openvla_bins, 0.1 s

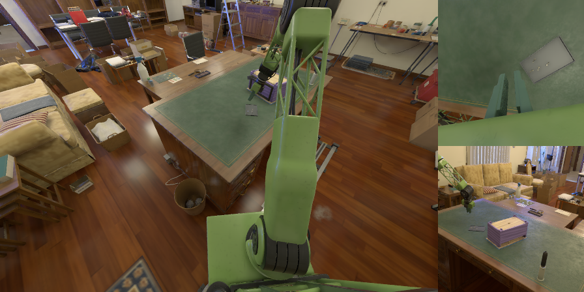R 217 -328 1047, -32 58 75, 47 -59 66, 14. Base. Head -5 50. Camera 737, 0 -64 -77

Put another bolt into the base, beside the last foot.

132 128 133 138 132 141 34 128 128 128 128 128
